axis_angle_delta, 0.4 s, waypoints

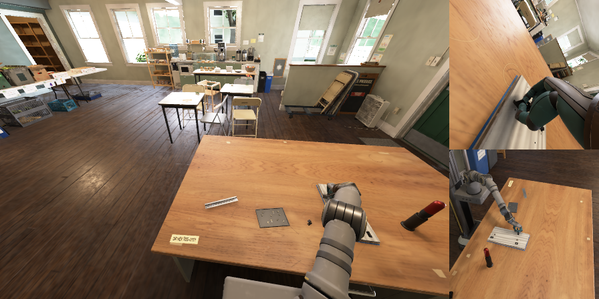R 617 -340 33, 5 -21 -98, 99 -10 7, 0, tips 15 34 90, 16 44 92, 6 37 57. Base. Camera 27 169 734, 80 11 -59, 13 -99 0

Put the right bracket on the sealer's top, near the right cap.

position: 0.1 0.0 -0.3; rotation: -0.26 -0.93 0.26 4.1; gripper: 0.0; thumb: 0.0 0.2 -0.1; index: 0.1 -0.3 -0.1; middle: 0.0 0.0 0.0
base: 0.0 0.0 0.0
